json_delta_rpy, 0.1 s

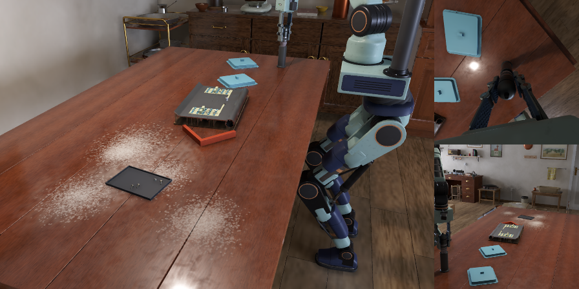R 395 -390 154, 0 1 -100, -53 -85 -1, 36. Base. Camera 100 1425 554, 29 -82 -49, -94 -34 0

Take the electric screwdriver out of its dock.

{"arm": {"position": {"x": -0.1, "y": 0.6, "z": 14.5}, "grip": 0.00}}
